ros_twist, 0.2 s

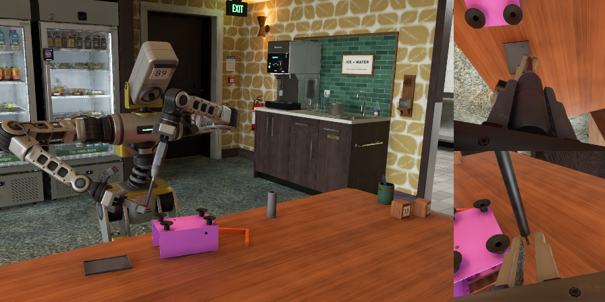R 448 -167 955, 55 76 -35, 84 -52 18, 14. L 448 -111 1108, 1 -32 -95, 89 -44 16, 32. Base. Camera 1692 -629 1411, -83 52 -20, 53 85 2

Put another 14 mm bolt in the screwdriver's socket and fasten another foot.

right_twist: {linear: {x: 0.000, y: 0.000, z: 0.000}, angular: {x: 0.00, y: 0.00, z: 0.00}}
right_gripper: {position: 0.014}
left_twist: {linear: {x: -0.045, y: 0.041, z: 0.055}, angular: {x: 0.16, y: 0.00, z: -0.02}}
left_gripper: {position: 0.022}
cmd_vel: {linear: {x: 0.000, y: 0.000}, angular: {z: 0.00}}
